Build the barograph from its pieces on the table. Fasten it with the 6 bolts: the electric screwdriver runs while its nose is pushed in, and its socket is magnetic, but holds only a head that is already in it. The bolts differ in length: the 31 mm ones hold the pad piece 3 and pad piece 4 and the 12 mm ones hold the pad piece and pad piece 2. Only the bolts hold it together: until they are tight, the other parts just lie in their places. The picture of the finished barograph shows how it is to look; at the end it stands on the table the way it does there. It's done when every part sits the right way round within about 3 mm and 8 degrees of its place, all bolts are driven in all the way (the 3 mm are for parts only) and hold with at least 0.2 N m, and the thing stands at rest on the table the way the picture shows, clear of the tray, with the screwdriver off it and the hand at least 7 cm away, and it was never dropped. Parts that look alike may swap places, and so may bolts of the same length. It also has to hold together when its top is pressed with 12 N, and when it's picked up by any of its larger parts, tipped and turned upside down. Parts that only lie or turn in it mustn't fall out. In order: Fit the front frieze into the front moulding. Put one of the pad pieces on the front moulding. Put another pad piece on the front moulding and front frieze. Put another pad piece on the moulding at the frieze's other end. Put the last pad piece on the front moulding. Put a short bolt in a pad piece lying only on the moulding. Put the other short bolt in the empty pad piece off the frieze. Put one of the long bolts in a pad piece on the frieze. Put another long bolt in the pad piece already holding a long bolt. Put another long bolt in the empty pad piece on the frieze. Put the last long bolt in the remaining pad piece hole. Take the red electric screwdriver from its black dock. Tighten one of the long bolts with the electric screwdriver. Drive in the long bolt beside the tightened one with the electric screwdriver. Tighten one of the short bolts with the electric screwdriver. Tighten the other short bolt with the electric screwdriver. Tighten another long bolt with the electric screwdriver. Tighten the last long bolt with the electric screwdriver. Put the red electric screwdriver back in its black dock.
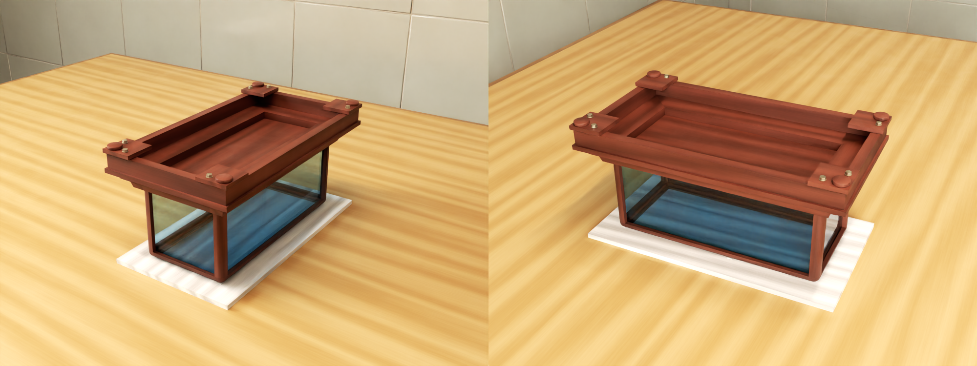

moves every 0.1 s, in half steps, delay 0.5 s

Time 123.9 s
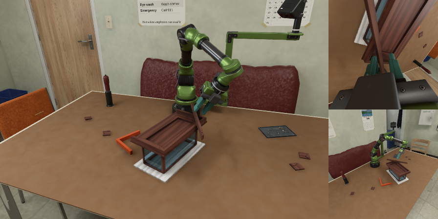C525 R530607469463589528407464490028e518536521

R497516507503504479500
R498528502502502489500
R500518500
hold
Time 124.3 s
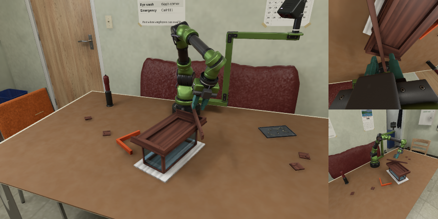C525 R529604472485593533401487493028e513534527

hold
hold
hold
hold
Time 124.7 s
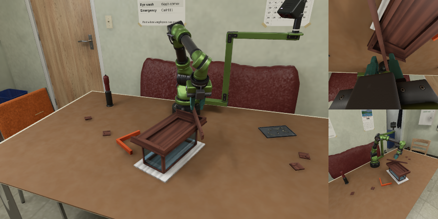C525 R528607473499594535400501496028e510534526

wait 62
R500510498
R499528496498502500500
R499538496
R499536496
R500530498
R500522500
